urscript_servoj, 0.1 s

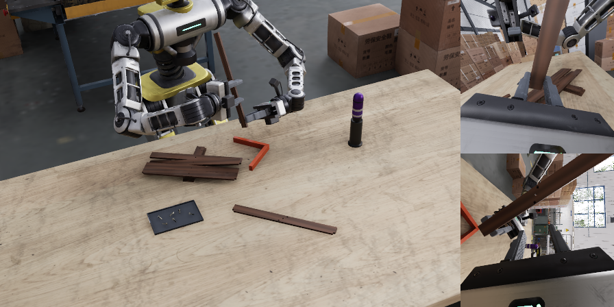R joints 50 27 -28 82 122 -89 20, 456 -64 262, -28 94 -18, -19 13 97, 46. L joints 37 29 -52 87 139 -49 -120, 444 -34 142, -1 -100 6, -88 -2 -48, 28. Torso joints 348. Base. Camera 1706 -931 1139, -68 44 -59, 59 81 -7
servoj([0.8716, 0.4698, -0.4873, 1.4285, 2.1207, -1.5568, 0.3436]) # right
rq_move(147) # right
servoj([0.6474, 0.5121, -0.9117, 1.5179, 2.4318, -0.8586, -2.0914]) # left
rq_move(191) # left
set_torso([0.348])
set_base([0.000, 0.000, 0.0000])

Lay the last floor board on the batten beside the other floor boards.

servoj([1.0572, 0.4403, -0.5989, 1.2742, 2.0575, -1.6857, 0.4550]) # right
servoj([0.7532, 0.5603, -0.9919, 1.5182, 2.4050, -0.9139, -1.9081]) # left
rq_move(219) # left
set_base([0.000, 0.000, 0.0002])
